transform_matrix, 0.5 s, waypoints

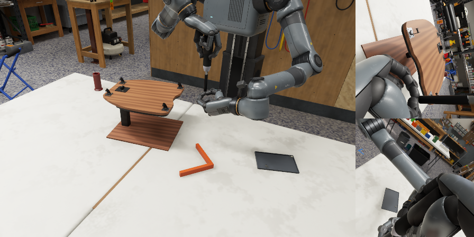R 485 158 1132, -5 10 -99, -23 97 10, 19, tips 10 28 123, 25 65 123, 6 63 124, -14 43 57. L 479 157 978, -50 -86 8, -71 46 54, 0, tips 17 -40 107, 24 -51 109, 6 -44 66, -13 -42 59. Base. Camera 1197 638 1406, -64 -55 -54, -66 75 2
right matrix: -0.973 -0.227 -0.047 0.485 -0.231 0.968 0.095 0.158 0.024 0.104 -0.994 1.132; gripper: 0.019; thumb: 0.010 0.028 0.123; index: 0.025 0.065 0.123; middle: 0.006 0.063 0.124; ring: -0.014 0.043 0.057
left matrix: 0.501 -0.707 -0.499 0.479 -0.216 0.456 -0.863 0.157 0.838 0.540 0.076 0.978; gripper: 0.000; thumb: 0.017 -0.040 0.107; index: 0.024 -0.051 0.109; middle: 0.006 -0.044 0.066; ring: -0.013 -0.042 0.059
base: 0.000 0.000 0.000

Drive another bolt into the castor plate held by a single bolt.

right matrix: -0.828 -0.555 -0.084 0.486 -0.560 0.825 0.072 0.159 0.029 0.107 -0.994 1.133; gripper: 0.004; thumb: 0.018 0.063 0.109; index: 0.024 0.052 0.119; middle: 0.006 0.046 0.115; ring: -0.013 0.043 0.057
left matrix: 0.500 -0.708 -0.499 0.479 -0.217 0.455 -0.864 0.158 0.838 0.540 0.075 0.978; thumb: 0.019 -0.041 0.107; index: 0.024 -0.046 0.106
